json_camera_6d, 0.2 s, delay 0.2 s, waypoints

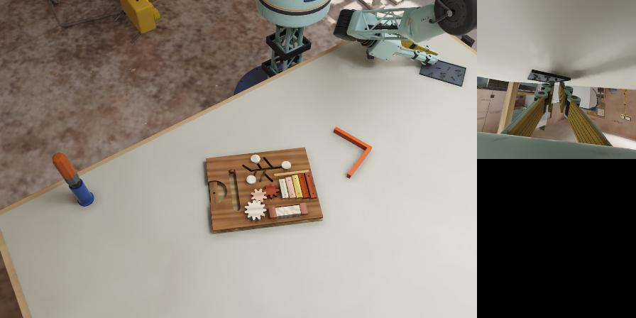R 687 -366 1511, 93 25 26, 7 -83 55, 13. Base. Camera 1103, -1 -55 -83
{"arm": {"position": [0.687, -0.366, 1.511], "rotation": [-0.352, 0.494, 0.795, 0.067, -0.834, 0.548], "gripper": 0.013}, "base": [0.000, 0.000, 0.000]}

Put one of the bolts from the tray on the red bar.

{"arm": {"position": [0.688, -0.364, 1.513], "rotation": [-0.349, 0.491, 0.798, 0.069, -0.836, 0.545], "gripper": 0.013}, "base": [0.000, 0.000, 0.000]}
